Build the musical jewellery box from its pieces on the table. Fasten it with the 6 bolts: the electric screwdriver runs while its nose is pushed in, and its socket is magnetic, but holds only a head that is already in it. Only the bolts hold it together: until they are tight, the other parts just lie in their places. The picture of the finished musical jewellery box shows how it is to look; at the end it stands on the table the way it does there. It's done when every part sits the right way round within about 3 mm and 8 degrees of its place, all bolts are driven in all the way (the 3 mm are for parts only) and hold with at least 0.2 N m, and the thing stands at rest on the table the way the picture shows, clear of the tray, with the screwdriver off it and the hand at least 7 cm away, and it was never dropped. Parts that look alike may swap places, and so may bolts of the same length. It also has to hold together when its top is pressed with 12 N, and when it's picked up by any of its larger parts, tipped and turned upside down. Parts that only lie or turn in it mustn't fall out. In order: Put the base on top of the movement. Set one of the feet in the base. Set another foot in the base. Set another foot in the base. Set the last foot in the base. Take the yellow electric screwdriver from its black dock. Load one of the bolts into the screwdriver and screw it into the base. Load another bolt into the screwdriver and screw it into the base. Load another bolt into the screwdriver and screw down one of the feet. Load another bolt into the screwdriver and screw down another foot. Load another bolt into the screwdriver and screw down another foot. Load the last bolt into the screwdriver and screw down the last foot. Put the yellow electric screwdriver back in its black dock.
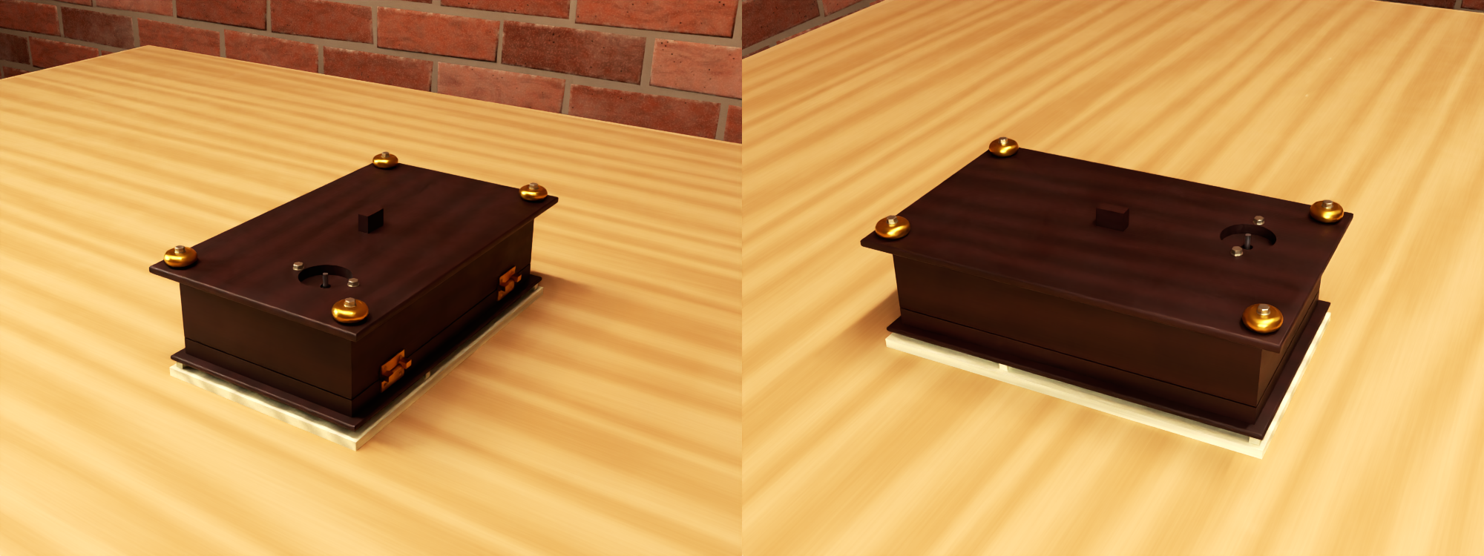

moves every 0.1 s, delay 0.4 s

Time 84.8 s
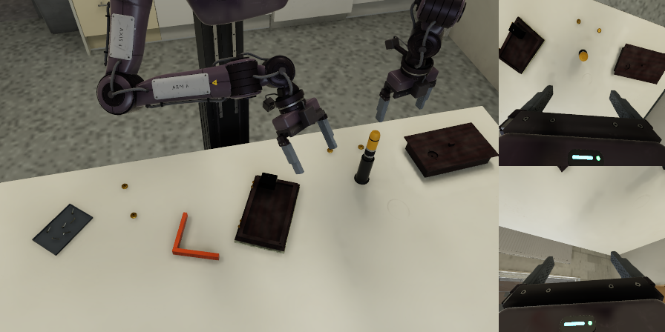C550 R541691409548571448567509574110e425660432 L596693448500600500592500539110e620609516

R447522494511498510500e478457484
R439522493512503512500e478459489
R434518493513507513500e479461494
R431513494514510513500e479464499
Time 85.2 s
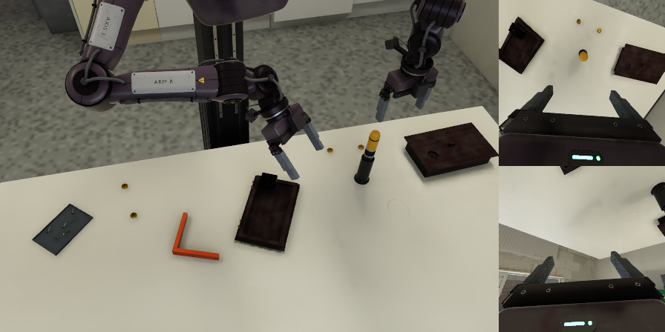C550 R531698409552575459553509584110e416642421 L596692448500600500592500539110e620608516

R431509496514513512500e479468502
R434505499513514511500e481472505
R438501502512515511500e483477507
R445498505511516510500e486480507
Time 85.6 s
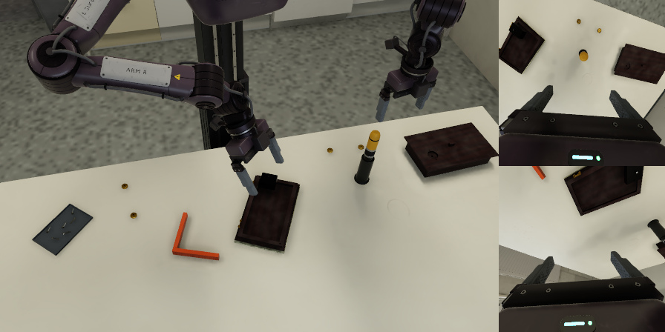C550 R504707406535589472557503582110e405624419 L596693448500600500592500539110e620608516

R452498508510515509500e488484507
R459497509509514507500
R467496509508512506500e492490506
R474497508506510505500
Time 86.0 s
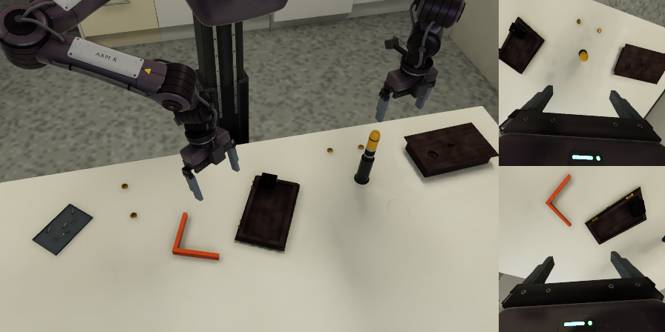C550 R476709405515598485574499568110e396613423 L595692448500600500592500539110e620609516

R482497506504507503500
R489498505503504502500
R496498503502502501500
R499499501
